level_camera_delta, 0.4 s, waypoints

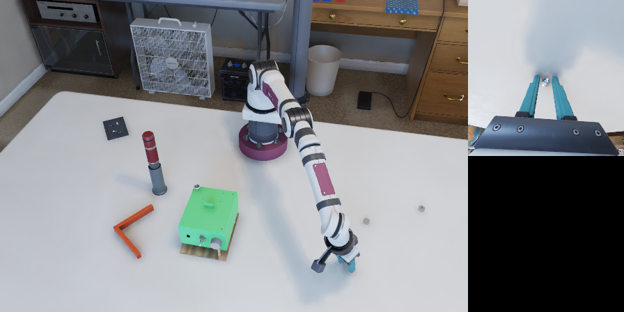R 265 1012 663, 27 94 20, -59 0 81, 25. Camera 1787, -2 68 73, 100 3 0

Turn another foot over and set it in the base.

R501500501500500500486
